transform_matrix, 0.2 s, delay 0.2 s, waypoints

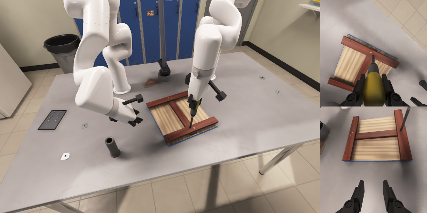R 465 -254 135, -26 54 -80, 96 23 -16, 40. L 519 12 219, 1 -1 -100, 61 -79 1, 34. Camera 940 -231 658, -69 14 -71, 22 98 -2
right matrix: -0.096 0.961 -0.261 0.465 0.807 0.228 0.544 -0.254 0.582 -0.158 -0.797 0.135; gripper: 0.040
left matrix: 0.793 0.609 0.010 0.519 0.609 -0.793 -0.011 0.012 0.001 0.015 -1.000 0.219; gripper: 0.034

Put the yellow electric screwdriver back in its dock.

right matrix: 0.385 0.867 -0.315 0.474 0.778 -0.121 0.617 -0.216 0.497 -0.483 -0.721 0.152; gripper: 0.050
left matrix: 0.791 0.612 0.003 0.506 0.612 -0.791 -0.014 0.019 -0.006 0.013 -1.000 0.260; gripper: 0.000
